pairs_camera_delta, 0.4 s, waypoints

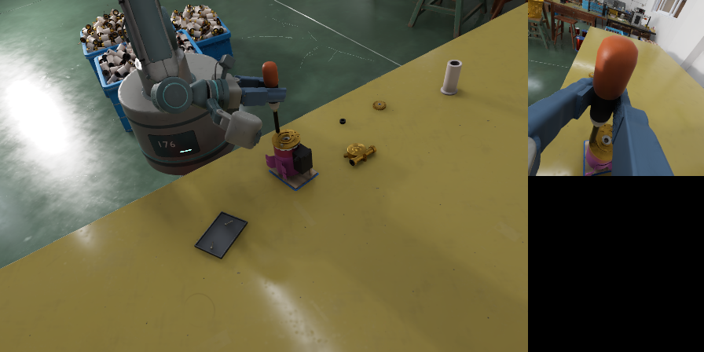R 35 -189 955, 91 -10 40, 37 63 -68, 28. Base. Camera 781, -13 -70 -71

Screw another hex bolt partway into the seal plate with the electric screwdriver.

position x=+0 y=+2 z=+2 rotation rx=-0.3 ry=+0.1 rz=+0.1 grip=-28 | base forward=+0 left=+0 turn_left=+0.0
